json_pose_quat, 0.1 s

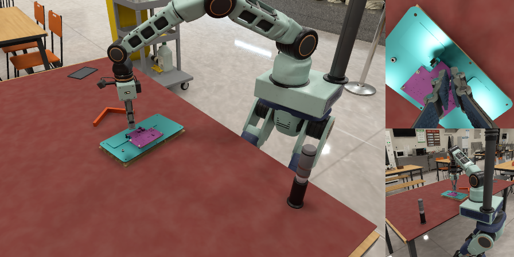R 495 -392 69, 0 0 -100, -53 -84 0, 6. Base. Camera 1048 390 671, -63 -54 -56, -65 76 -1
{"arm": {"position": [0.495, -0.392, 0.069], "rotation": [0.001, -0.960, 0.278, 0.002], "gripper": 0.006}, "base": [0.000, 0.000, 0.000]}

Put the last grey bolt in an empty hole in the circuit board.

{"arm": {"position": [0.494, -0.393, 0.063], "gripper": 0.000}}
